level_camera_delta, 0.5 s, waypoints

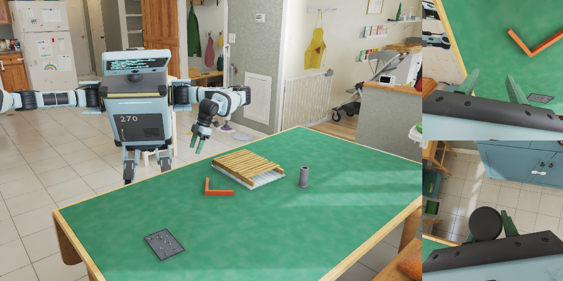R -960 506 1152, -20 88 -42, -90 0 44, 36. L -78 622 1446, -32 94 -9, 44 6 -89, 59. Base. Camera 804, 0 37 93, 100 0 0

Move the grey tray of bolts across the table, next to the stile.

R503497501500501501489 L501500501501500502500 B520480434
